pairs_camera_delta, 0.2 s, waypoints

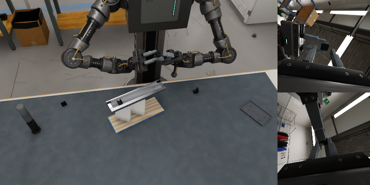R 79 -180 1116, 75 -19 -63, -14 -98 14, 26. L 110 -182 1138, -64 -2 -77, 76 -18 -63, 46. Base. Camera 1099, 1 -62 -78

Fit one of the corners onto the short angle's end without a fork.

R: rotation rx=+0.2 ry=-0.1 rz=+0.0 grip=-3 | L: position x=-7 y=+0 z=-13 rotation rx=+0.0 ry=+0.1 rz=-0.7 | base forward=+0 left=+0 turn_left=+0.0
